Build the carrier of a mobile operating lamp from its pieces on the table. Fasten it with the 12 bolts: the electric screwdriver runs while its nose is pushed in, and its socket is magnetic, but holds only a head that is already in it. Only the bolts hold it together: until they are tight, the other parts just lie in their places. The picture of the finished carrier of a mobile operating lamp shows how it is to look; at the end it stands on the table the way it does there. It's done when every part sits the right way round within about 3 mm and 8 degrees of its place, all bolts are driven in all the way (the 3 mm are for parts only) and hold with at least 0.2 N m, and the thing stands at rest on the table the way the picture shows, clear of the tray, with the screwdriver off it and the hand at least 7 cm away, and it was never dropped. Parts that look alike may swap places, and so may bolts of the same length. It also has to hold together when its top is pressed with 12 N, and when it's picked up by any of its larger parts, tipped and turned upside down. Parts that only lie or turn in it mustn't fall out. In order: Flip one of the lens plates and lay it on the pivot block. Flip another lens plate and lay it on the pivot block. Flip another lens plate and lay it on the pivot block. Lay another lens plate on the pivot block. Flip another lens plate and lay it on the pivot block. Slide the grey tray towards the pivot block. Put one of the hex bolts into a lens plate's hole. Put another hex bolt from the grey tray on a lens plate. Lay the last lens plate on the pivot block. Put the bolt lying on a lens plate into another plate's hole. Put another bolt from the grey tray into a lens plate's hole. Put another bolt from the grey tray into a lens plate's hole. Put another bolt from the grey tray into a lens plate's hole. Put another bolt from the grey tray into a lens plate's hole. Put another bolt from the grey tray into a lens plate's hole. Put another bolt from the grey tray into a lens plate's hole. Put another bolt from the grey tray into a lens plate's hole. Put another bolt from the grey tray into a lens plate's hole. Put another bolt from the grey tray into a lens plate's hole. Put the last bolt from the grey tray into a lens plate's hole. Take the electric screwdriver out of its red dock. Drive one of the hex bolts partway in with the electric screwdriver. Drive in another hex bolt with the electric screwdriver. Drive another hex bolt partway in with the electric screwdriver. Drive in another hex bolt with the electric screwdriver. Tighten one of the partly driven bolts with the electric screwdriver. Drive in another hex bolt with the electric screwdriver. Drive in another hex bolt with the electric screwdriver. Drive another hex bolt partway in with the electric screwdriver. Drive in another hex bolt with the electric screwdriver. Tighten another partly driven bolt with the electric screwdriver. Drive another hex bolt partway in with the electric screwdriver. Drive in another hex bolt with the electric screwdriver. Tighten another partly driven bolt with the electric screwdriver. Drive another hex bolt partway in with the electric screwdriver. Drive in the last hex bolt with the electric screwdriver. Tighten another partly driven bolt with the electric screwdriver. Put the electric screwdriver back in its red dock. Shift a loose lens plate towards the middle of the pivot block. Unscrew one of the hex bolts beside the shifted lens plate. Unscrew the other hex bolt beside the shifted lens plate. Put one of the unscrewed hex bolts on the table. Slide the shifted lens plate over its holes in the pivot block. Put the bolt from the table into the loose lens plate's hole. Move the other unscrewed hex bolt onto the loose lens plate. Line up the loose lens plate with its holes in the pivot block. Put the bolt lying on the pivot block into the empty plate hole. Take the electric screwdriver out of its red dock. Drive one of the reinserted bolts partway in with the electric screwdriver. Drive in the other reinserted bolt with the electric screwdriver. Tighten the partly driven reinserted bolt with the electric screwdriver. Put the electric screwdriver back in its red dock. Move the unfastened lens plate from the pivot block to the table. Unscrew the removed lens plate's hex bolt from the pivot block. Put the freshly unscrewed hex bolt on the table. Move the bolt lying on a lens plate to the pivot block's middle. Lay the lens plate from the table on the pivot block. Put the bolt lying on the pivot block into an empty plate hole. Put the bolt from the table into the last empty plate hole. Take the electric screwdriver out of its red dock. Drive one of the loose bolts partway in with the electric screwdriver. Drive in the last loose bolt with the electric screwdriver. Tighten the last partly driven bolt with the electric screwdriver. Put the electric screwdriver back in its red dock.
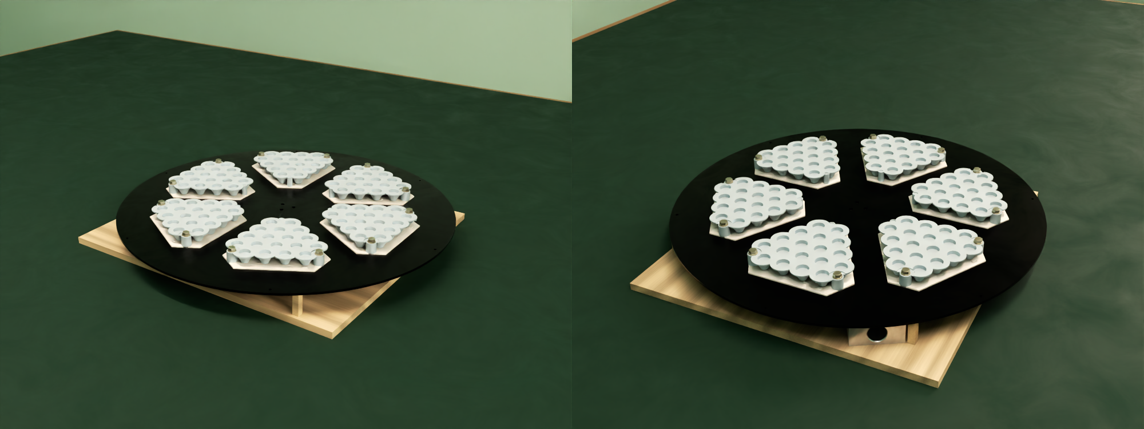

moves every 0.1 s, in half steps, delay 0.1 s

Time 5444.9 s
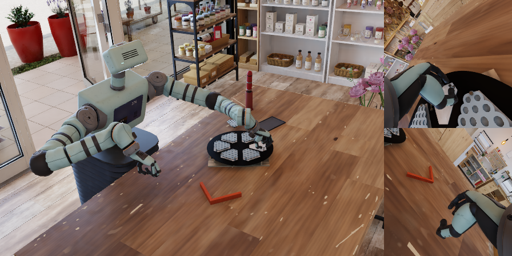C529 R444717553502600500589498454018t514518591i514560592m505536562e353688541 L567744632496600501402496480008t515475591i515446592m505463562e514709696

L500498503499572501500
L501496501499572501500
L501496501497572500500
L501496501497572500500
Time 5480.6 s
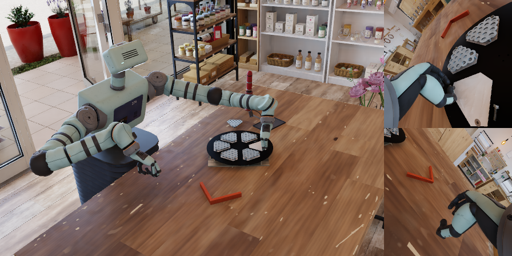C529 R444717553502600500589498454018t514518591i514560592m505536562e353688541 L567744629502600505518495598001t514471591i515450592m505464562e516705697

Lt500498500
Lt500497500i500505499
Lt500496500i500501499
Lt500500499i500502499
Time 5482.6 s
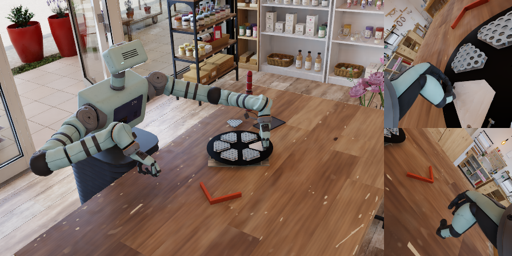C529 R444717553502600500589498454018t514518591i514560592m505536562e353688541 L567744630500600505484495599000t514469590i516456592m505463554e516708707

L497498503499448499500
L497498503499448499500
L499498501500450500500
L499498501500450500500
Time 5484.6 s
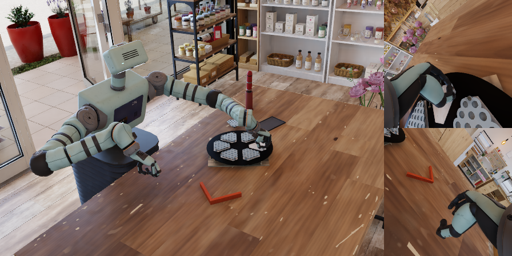C529 R444717553502600500589498454018t514518591i514560592m505536562e353688541 L567745633496600498415496447000t515468589i516457591m505463554e513705686

L494496503501462499500
L493496504500474500500
L493496504500488500500
L496496504t500498500
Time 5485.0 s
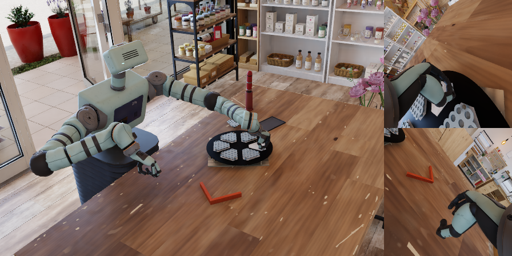C529 R444717553502600500589498454018t514518591i514560592m505536562e353688541 L566745633497600498432496427000t515467589i516457591m505463554e511704680

hold
hold
hold
hold
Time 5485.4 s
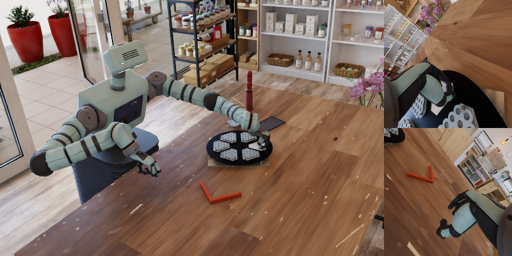C529 R444717553502600500589498454018t514518591i514560592m505536562e353688541 L566745633497600498432497427000t515466589i516457591m505463554e511704680

hold
Lt500499500i500502499m500500501
Lt500503501i500496500m500501504
Lt500508501i499491500
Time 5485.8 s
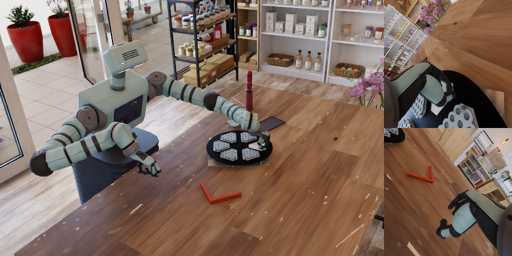C529 R444717553502600500589498454018t514518591i514560592m505536562e353688541 L566745633497600498432497427000t515466589i516457591m505463554e511704680

Lt500509502i499490500m500500506
Lt500507501i499491500
Li499496500m500500504
Lt500501500m500500502
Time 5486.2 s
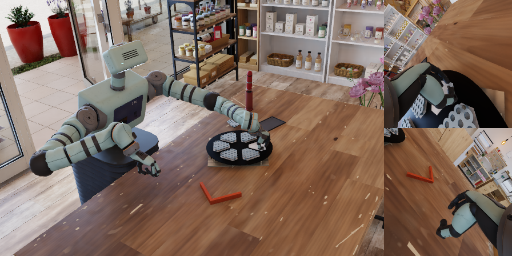C529 R444717553502600500589498454018t514518591i514560592m505536562e353688541 L566744633497600498432497427007t515475591i515446591m505463561e511704680

hold
hold
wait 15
L496496504500506500500
L497496503500522500500
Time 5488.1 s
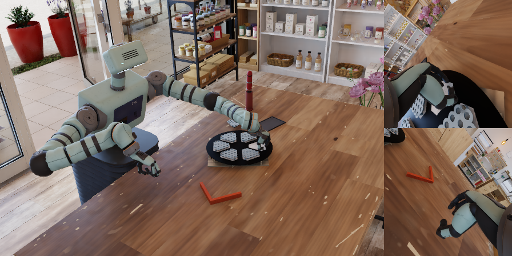C529 R444717553502600500589498454018t514518591i514560592m505536562e353688541 L566745633497600498431497428008t515475591i515446591m505463562e511704680

L499496504499542501500
L497496506499560501500
L499498504500572500500e516502568
L499498504500576500500
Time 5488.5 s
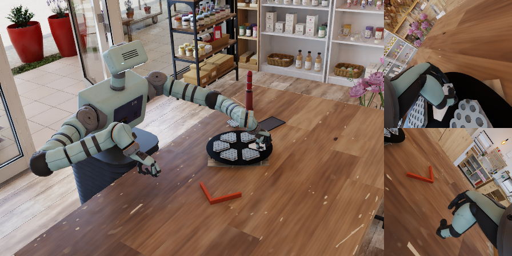C529 R444717553502600500589498454018t514518591i514560592m505536562e353688541 L566744633496600500410496457008t515475591i515446591m505463562e515705693

L500496503499576501500
L500496503499576501500
L500496503499576501500
L500496503499576501500
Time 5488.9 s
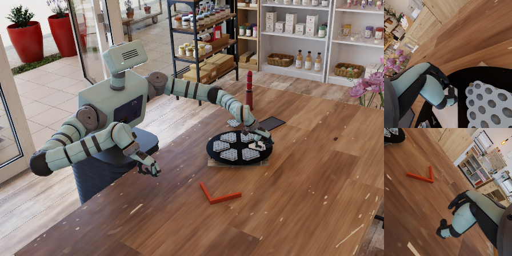C529 R444717553502600500589498454018t514518591i514560592m505536562e353688541 L567745632496600503401496515008t515475591i515446591m505463562e516706706

L500498503497576500500
L500496503497576500500
L500496503499576501500
L499496501499576501500
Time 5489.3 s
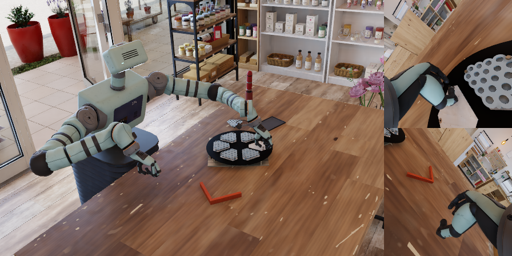C529 R444717553502600500589498454018t514518591i514560592m505536562e353688541 L567744632498600504426496567008t515475591i515446591m505463562e516706713

L499496501499576501500
L500496500499576501500
L500496500499568501500
L497496503500552500500
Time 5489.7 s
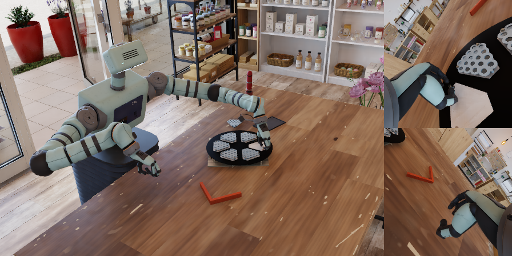C529 R444717553502600500589498454018t514518591i514560592m505536562e353688541 L567744631500600505475496597008t515475591i515446591m505463562e516707709

L496496501500536500500
L496496501500516500500
hold
hold
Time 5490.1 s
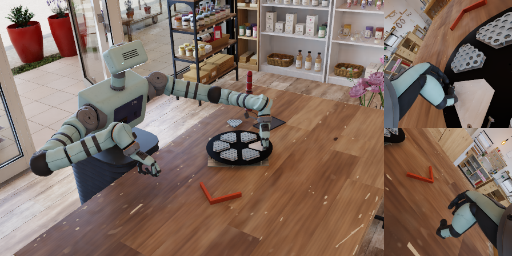C529 R444717553502600500589498454018t514518591i514560592m505536562e353688541 L567744630500600504497496600008t515475591i515446591m505463562e516707705

hold
hold
hold
L499496501
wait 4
Lt500498500i500501500
Lt500495500i501505500
L499498501
Li501505500
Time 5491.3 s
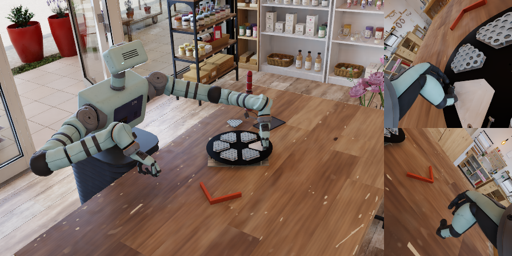C529 R444717553502600500589498454018t514518591i514560592m505536562e353688541 L567744630500600504496496600004t515472591i515448592m505463562e516707705

Li500505500
Lt500498500i500505500
Li500505500
Lt500497500i501505500
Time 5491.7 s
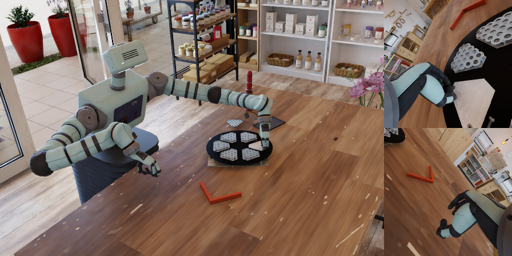C529 R444717553502600500589498454018t514518591i514560592m505536562e353688541 L567744630500600504496496600000t515470591i515454592m505463562e516707705

Lt500500499i500501499
Lt500498498i500502498m500500499
Lt500497497i500503497m500500497
Li501504498
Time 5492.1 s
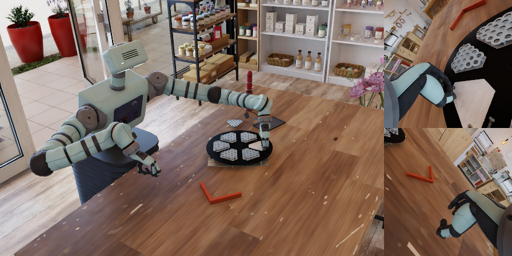C529 R444717553502600500589498454018t514518591i514560592m505536562e353688541 L567745630500600505496495600000t515469590i516455592m505463562e516707705

Lm500500497
Lt501496499m500500497
hold
Lm500500497
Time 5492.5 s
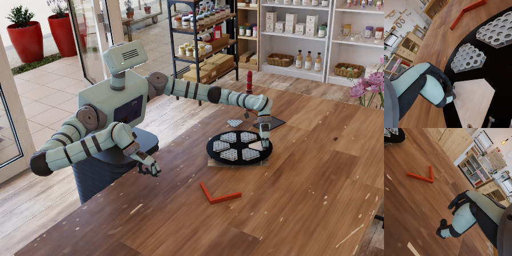C529 R444717553502600500589498454018t514518591i514560592m505536562e353688541 L567744630500600505496495600000t515469590i516455592m505463558e516707705

hold
Lm500500498
L497498503m500499498
hold
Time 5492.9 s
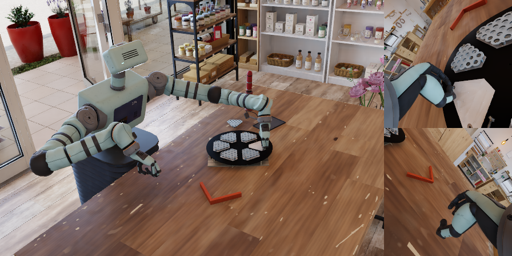C529 R444717553502600500589498454018t514518591i514560592m505536562e353688541 L567744630500600504496496600000t515468590i516455592m505463555e516707705

Lt501497499
L497498503500492500500
L497498503500480500500
L497498503499466499500
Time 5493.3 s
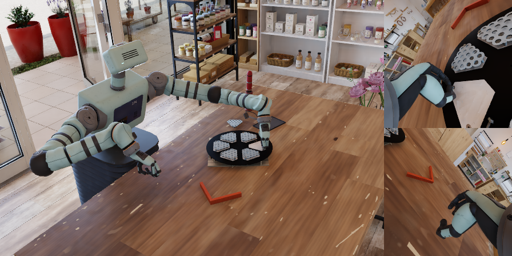C529 R444717553502600500589498454018t514518591i514560592m505536562e353688541 L567744630500600505489495599000t515468590i516455592m505462554e516707707

L499498504499456499500
L497498503500452500500
L499498501500450500500
L499498501500448500500
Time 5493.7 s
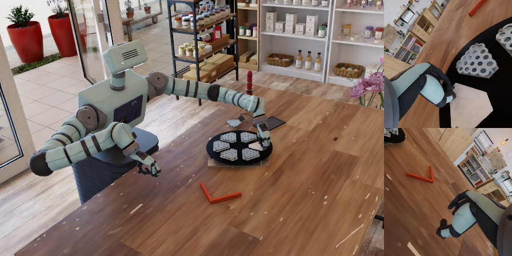C529 R444717553502600500589498454018t514518591i514560592m505536562e353688541 L567744631499600505454495589000t515468590i516455592m505462554e516706713

L500496503500448500500
L500496503500450500500
L500496503499450499500
L500496503499450499500
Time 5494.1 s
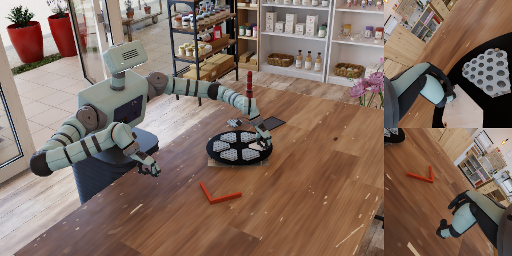C529 R444717553502600500589498454018t514518591i514560592m505536562e353688541 L567744632498600504424496564000t515468590i516455592m505462554e516705713

L500496503500450500500
L500496503500450500500
L497496503499450501500
L499496501500450500500
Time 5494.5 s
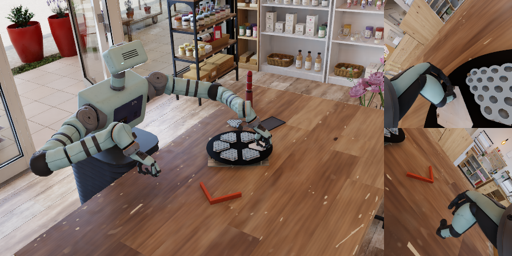C529 R444717553502600500589498454018t514518591i514560592m505536562e353688541 L567744633496600502405496531000t515468590i516455592m505462554e517705709

L500498503500448500500
L499498501500448500500i501504497
L499498501500450500500
L499496501500450500500
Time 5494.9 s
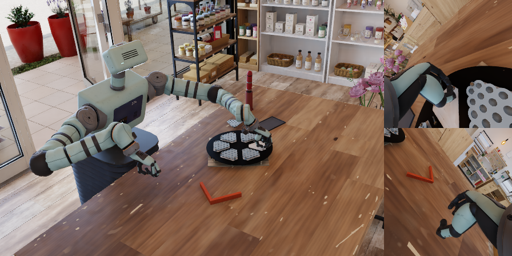C529 R444717553502600500589498454018t514518591i514560592m505536562e353688541 L567744633496600501400496492000t515468590i517455592m505462554e516705701

L499496501500450500500i500504497
L497496503500450500500
L497496503501450499500
L497496503501450499500e488488445
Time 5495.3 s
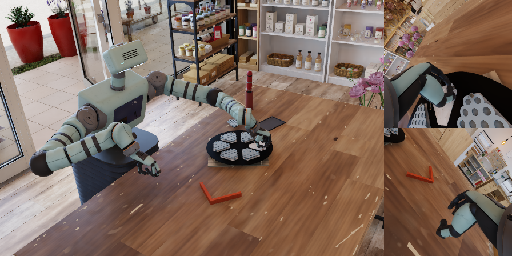C529 R444717553502600500589498454018t514518591i514560592m505536562e353688541 L566744634496600499411496454000t515469590i516455592m505462554e515705691

L496496501499450499500
L496496501499458499500
L496496501500470500500
L497496503500484500500
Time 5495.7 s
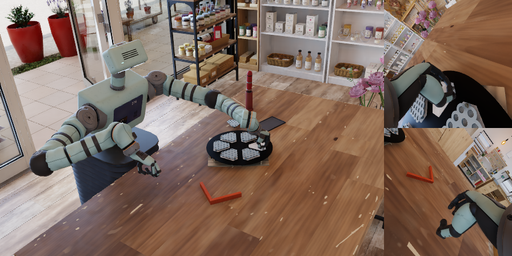C529 R444717553502600500589498454018t514518591i514560592m505536562e353688541 L566744634497600498430496429000t515468590i516455592m505462554e512702682

L497496503500494500500t501498500
hold
Li501505497
hold
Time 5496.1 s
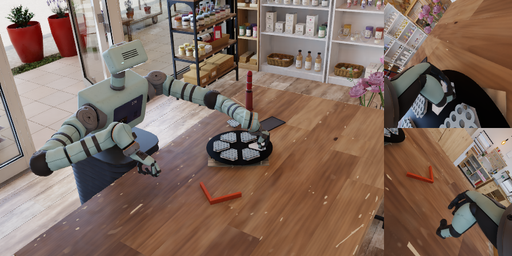C529 R444717553502600500589498454018t514518591i514560592m505536562e353688541 L566744634497600498432496427000t515468590i516455592m505462554e512702681

hold
hold
Lt501499500i501503498
Lt500499500i500501499
Lt500501500i500499500
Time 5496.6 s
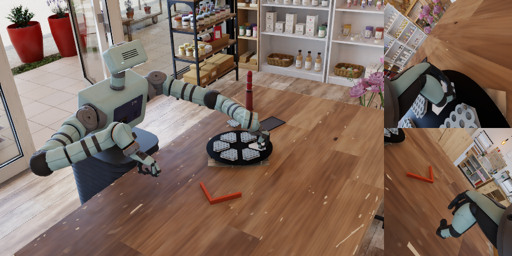C529 R444717553502600500589498454018t514518591i514560592m505536562e353688541 L566744634497600498432496427000t515468590i516455592m505462554e512702681

Lt500502500i500498500
Lt500503500i500498500
Lt500504500i500497500
Lt500508501i499492500m500500502
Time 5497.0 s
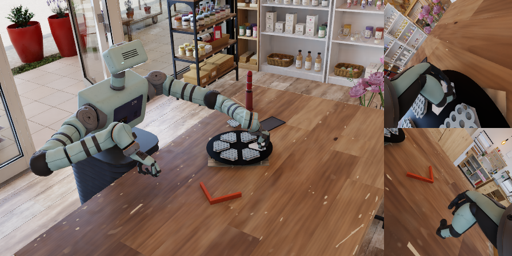C529 R444717553502600500589498454018t514518591i514560592m505536562e353688541 L566744634497600498432496427000t515469589i516453592m505462554e512702681

Lt499510501i499493500m500501504
Lt499506501m500501506
Lt500501501m500501506
Lt500498500
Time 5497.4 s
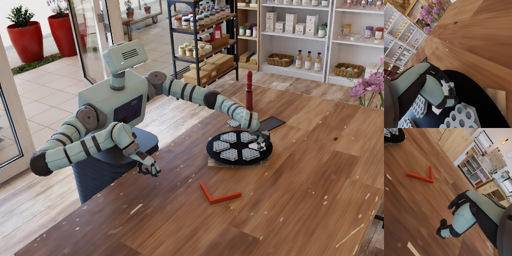C529 R444717553502600500589498454018t514518591i514560592m505536562e353688541 L566744634497600498432496427010t514477590i515446592m505463558e512702681

Lm500500503
hold
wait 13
L496496504500502500500
L496496504500514500500
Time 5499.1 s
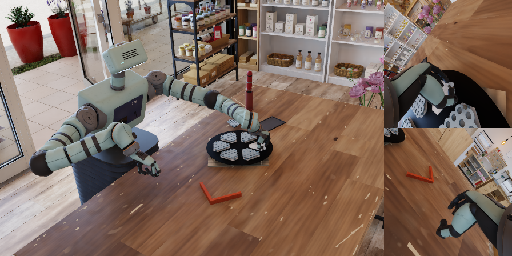C529 R444717553502600500589498454018t514518591i514560592m505536562e353688541 L566744634497600498432496427008t515475590i515446592m505464562e512702681

L497496503500530500500
L499496504500548500500
L499498504500562500500
L499498504499568501500
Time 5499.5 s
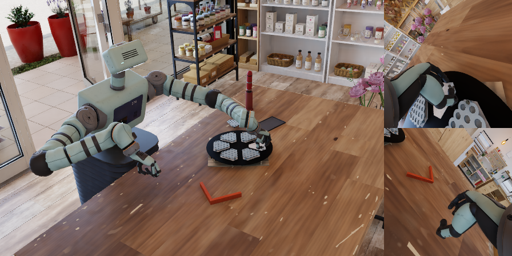C529 R444717553502600500589498454018t514518591i514560592m505536562e353688541 L566744634496600499414496449008t515475590i515446592m505464562e515704691

L501498504499568501500
L500496503497570500500
L499496501497570500500
L500496500500570500500
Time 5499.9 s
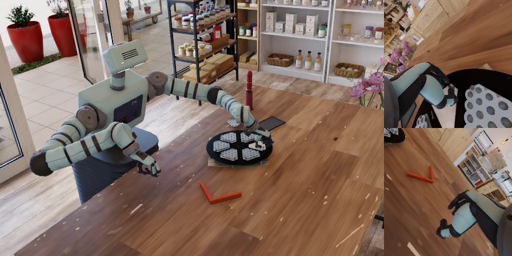C529 R444717553502600500589498454018t514518591i514560592m505536562e353688541 L567744633496600501400496500008t515475590i515446592m505464562e516705704

L500496500500570500500
L500496500499570501500e501496533
L501496501499570501500
L501496504499570501500
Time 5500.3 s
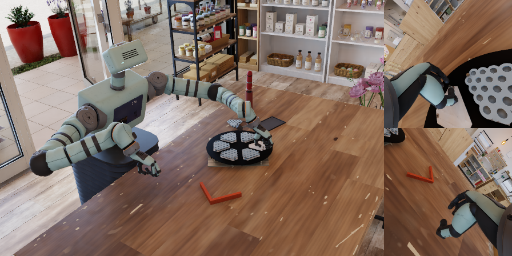C529 R444717553502600500589498454018t514518591i514560592m505536562e353688541 L567744632497600504415496552008t515475590i515446592m505464562e516705712

L500496503499568501500
L500496503497556500500
L500496503497540500500
L499496501499522501500
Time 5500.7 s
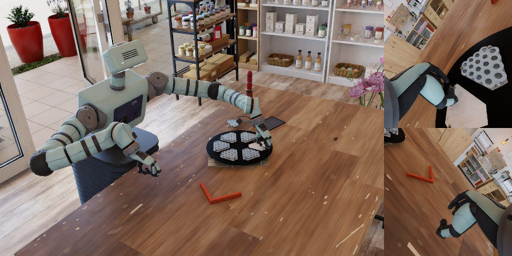C529 R444717553502600500589498454018t514518591i514560592m505536562e353688541 L568744632499600504447496585008t515475590i515446592m505464562e516706714

L499496501500508500500
L497496503500502500500
L497498503
hold
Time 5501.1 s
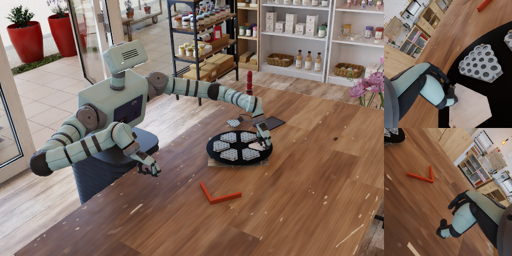C529 R444717553502600500589498454018t514518591i514560592m505536562e353688541 L567744632499600504453496588008t515475590i515446592m505464562e516706713

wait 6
Lt500497500i500504500
Lt500496500i500506500
hold
Li501506500
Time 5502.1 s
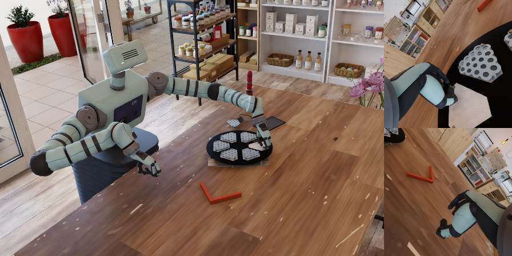C529 R444717553502600500589498454018t514518591i514560592m505536562e353688541 L567744631499600504453496588003t515472590i515450592m505464562e516706713

Li501506500
Lt500498500i501506499
Lt500497500i500500499
L497498503t500496500
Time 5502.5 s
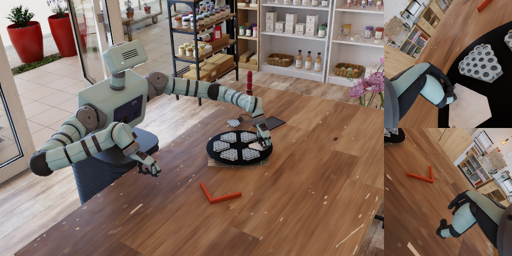C529 R444717553502600500589498454018t514518591i514560592m505536562e353688541 L568744631499600504453496588000t515470590i516454593m505464562e516706713

Lt500496500
Lt500500499i500502499
Lt500499498i501505498m500500498
Lt500498498i501506497m500500497
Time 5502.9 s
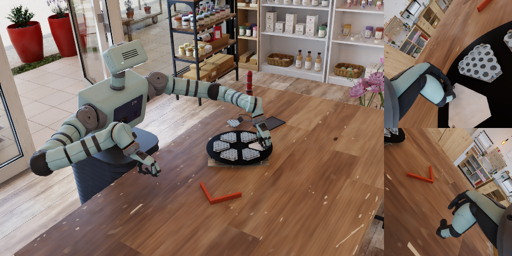C529 R444717553502600500589498454018t514518591i514560592m505536562e353688541 L567744632499600504453496588000t515468590i515453592m505463562e516706713

hold
Li501505498m500500497
Lm500500497
L497498500t501497499
